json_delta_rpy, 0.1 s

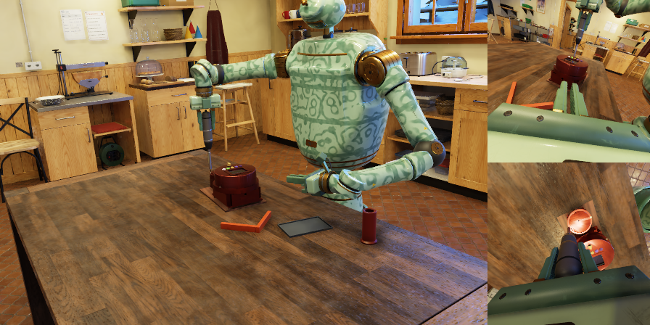R 452 -255 266, 0 0 -100, -94 34 0, 36. L 379 159 143, 25 -96 -10, -97 -25 1, 8. Base. Camera 1244 1215 615, -52 -80 -29, -83 56 -6

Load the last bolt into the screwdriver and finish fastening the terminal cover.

{"right": {"grip": 0.23}, "left": {"grip": 0.08}}
